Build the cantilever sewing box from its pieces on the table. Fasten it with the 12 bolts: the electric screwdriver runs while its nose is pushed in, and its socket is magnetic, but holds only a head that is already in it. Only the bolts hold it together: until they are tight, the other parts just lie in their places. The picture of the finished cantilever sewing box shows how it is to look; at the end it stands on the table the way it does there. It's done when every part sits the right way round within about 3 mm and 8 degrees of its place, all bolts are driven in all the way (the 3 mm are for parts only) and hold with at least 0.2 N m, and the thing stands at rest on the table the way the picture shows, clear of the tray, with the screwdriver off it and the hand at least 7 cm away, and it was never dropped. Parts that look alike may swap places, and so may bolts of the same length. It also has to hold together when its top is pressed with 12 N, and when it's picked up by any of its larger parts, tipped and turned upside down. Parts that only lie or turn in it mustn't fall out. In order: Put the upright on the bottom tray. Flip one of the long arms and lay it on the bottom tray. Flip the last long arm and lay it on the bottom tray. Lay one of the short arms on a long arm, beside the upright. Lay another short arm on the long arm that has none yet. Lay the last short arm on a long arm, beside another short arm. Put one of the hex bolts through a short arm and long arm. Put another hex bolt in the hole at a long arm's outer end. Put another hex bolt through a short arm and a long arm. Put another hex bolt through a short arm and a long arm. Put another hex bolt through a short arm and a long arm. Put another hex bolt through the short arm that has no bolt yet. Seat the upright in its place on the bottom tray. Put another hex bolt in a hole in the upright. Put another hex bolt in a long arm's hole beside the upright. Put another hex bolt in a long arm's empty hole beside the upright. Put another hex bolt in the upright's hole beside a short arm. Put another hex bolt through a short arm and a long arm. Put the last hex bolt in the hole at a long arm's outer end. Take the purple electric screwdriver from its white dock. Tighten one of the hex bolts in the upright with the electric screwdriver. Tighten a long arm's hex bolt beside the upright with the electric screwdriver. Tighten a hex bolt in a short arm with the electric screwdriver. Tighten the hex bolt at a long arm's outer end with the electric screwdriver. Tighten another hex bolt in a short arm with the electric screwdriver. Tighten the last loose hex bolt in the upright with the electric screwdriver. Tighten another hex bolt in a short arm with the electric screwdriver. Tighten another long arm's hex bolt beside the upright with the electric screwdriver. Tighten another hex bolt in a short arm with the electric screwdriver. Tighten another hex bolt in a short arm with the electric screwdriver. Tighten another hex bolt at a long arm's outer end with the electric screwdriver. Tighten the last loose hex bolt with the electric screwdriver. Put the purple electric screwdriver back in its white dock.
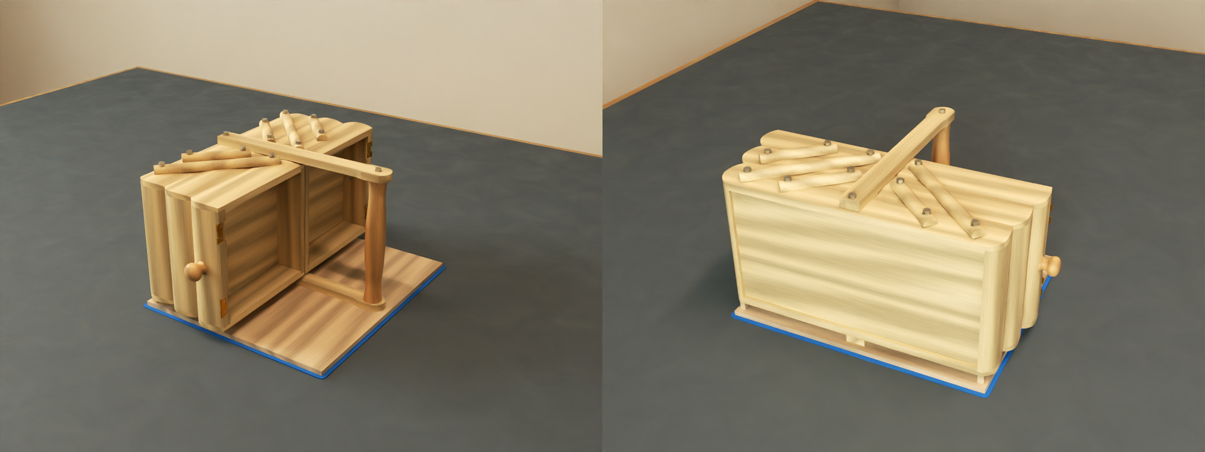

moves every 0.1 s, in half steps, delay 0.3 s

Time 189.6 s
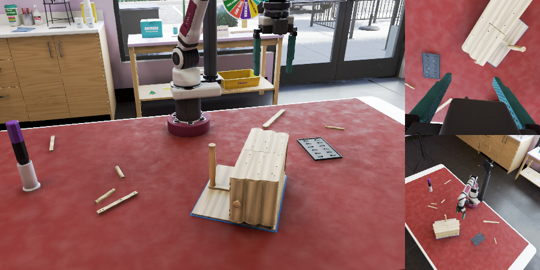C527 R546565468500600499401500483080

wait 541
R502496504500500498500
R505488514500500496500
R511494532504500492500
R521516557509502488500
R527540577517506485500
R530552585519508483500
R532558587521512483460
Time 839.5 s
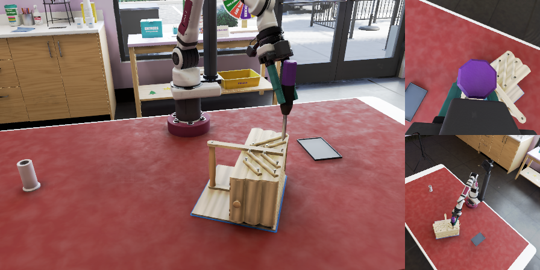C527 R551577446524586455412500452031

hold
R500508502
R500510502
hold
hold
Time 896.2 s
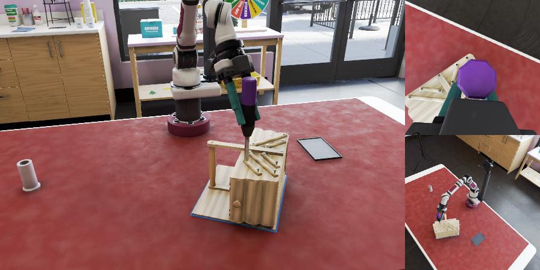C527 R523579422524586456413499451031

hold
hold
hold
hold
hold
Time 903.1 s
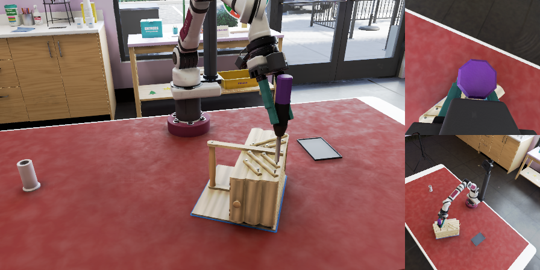C527 R541577416523587456412499452031

hold
hold
R500508502
hold
hold
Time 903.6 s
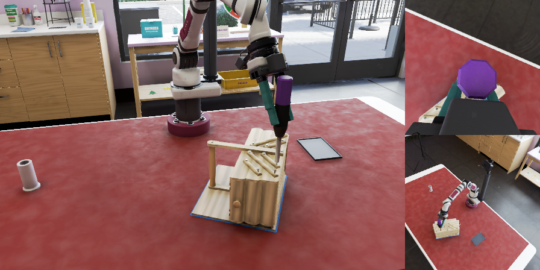C527 R541578416523587456412499452031

R500508500
hold
R500510500
hold
hold
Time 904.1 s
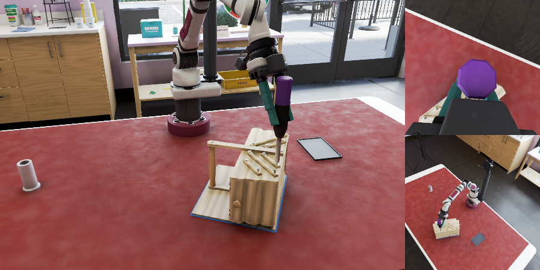C527 R541578416523587456412499452031

hold
R500510500
hold
hold
hold
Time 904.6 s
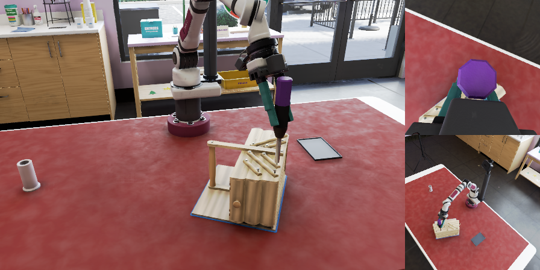C527 R541578416523587456412499452031

hold
hold
hold
R500510500
hold
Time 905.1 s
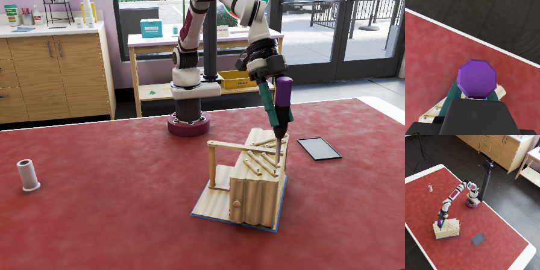C527 R541578416523587456412499452031

hold
hold
hold
hold
hold
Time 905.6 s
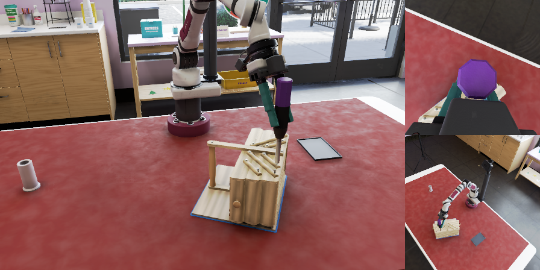C527 R541579416523587456412499452031

hold
R500510500
hold
hold
hold
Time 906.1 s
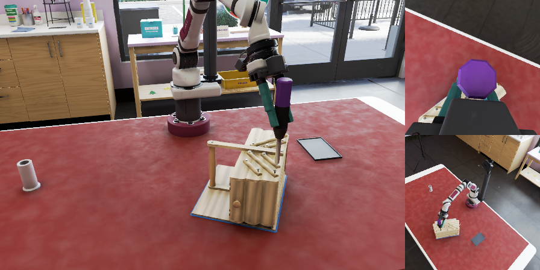C527 R541579416523587456412499452031

hold
hold
hold
hold
hold
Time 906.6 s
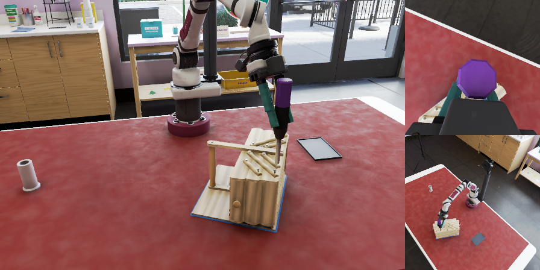C527 R541579416524587456412499452031

R500510500
hold
hold
hold
hold
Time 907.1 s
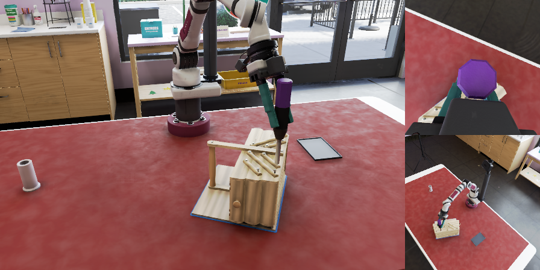C527 R541579416523587456412499452031

hold
hold
hold
R500510500
hold
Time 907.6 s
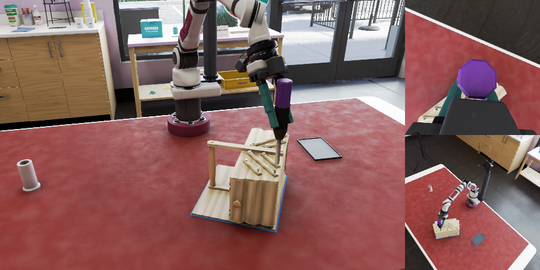C527 R541579416523587456412499452031

hold
hold
hold
hold
hold
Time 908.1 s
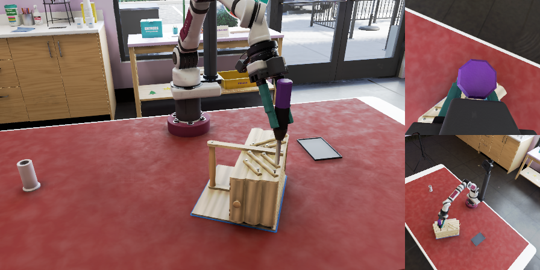C527 R541579416523587456412499452031

hold
hold
R500506500
R500492500
R498478498
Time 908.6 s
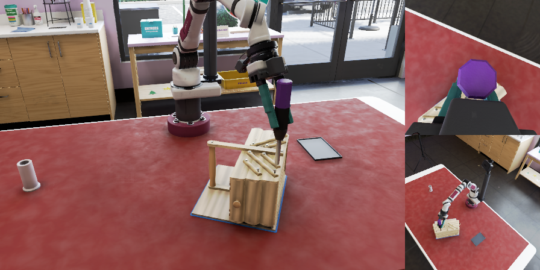C527 R541579416523587456412499452031

R493470486500500500500
R487464473
R484478463
R484492463
R489502470
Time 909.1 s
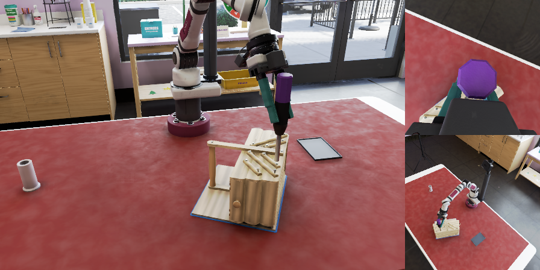C527 R540575415523587457412499452031

R493506480498500498500
R498506490
R500504498
hold
hold
